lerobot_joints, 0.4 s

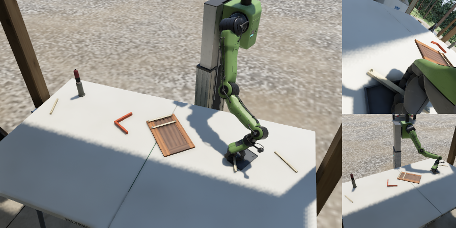R joints 20 31 52 -99 126, 376 -518 1, 1 0 -100, -81 -59 -1, 7, tips 17 31 106, 18 63 108, 6 43 74, -10 40 66. Torso joints 762. Base. Camera 780 -1505 1197, -49 58 -65, 76 64 -1
{"j1.pos": 20.3, "j2.pos": 30.9, "j3.pos": 52.5, "j4.pos": -99.4, "j5.pos": 126.1, "grip.pos": 7, "thumb_x.pos": 17.4, "thumb_y.pos": 31.0, "thumb_z.pos": 106.4, "index_x.pos": 17.8, "index_y.pos": 62.9, "index_z.pos": 108.1, "middle_x.pos": 6.0, "middle_y.pos": 43.2, "middle_z.pos": 74.0, "ring_x.pos": -10.1, "ring_y.pos": 39.8, "ring_z.pos": 66.3, "t1.pos": 762.3, "forward.pos": 0.0, "left.pos": 0.0, "turn_left.pos": 0.0}

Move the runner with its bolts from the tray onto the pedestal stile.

{"j1.pos": 20.4, "j2.pos": 30.8, "j3.pos": 52.2, "j4.pos": -99.2, "j5.pos": 126.1, "grip.pos": 0, "thumb_x.pos": 17.4, "thumb_y.pos": 36.0, "thumb_z.pos": 106.4, "index_x.pos": 17.8, "index_y.pos": 57.9, "index_z.pos": 108.1, "middle_x.pos": 6.0, "middle_y.pos": 43.2, "middle_z.pos": 73.3, "ring_x.pos": -10.1, "ring_y.pos": 39.8, "ring_z.pos": 66.4, "t1.pos": 762.3, "forward.pos": -0.1, "left.pos": 0.0, "turn_left.pos": 0.0}
